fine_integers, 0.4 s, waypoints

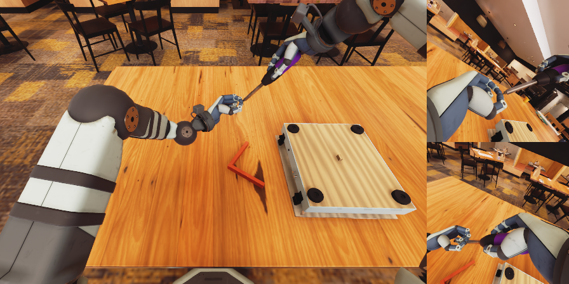R 589 -157 298, -7 49 -87, 99 -6 -11, 24, tips 13 16 105, 18 52 106, 3 54 106, -11 45 102. L 588 -94 194, -1 -99 10, -100 1 -1, 0, tips 15 -34 90, 16 -44 92, 5 -36 58, -8 -35 51. Base. Head 0 50. Camera 133 -1 555, 64 0 -77, 0 -100 0
58868,-15704,29807,-19816,-18208,-3994,2431,1278,1605,10464,1777,5191,10573,307,5401,10560,-1089,4529,10187,58775,-9404,19361,11227,-11431,12559,0,1466,-3370,8991,1584,-4376,9162,540,-3632,5783,-816,-3503,5113,0,0,0,-7,8718

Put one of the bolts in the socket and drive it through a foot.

58822,-15729,29903,-19817,-18212,-3994,999,1294,3785,9945,1701,4133,10184,361,4398,10079,-1064,4481,10179,58714,-9659,19425,11232,-11425,12587,0,1474,-3533,8902,1578,-4185,9051,532,-3636,5778,-815,-3511,5115,-7,14,0,-6,8721
